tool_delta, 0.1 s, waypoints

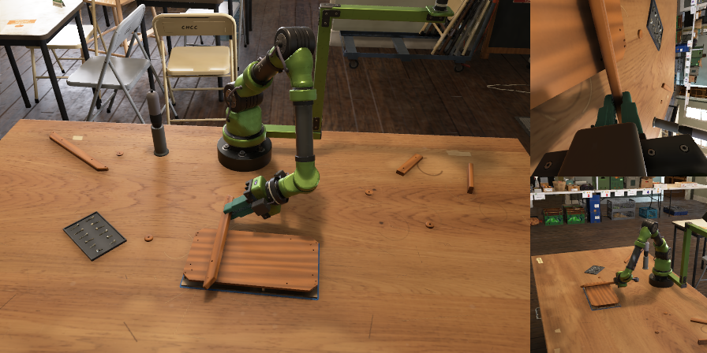R -78 782 860, -83 55 9, -55 -83 6, 13. Camera 830, 1 61 79, 100 -1 0

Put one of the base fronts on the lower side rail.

R500494502479500500488
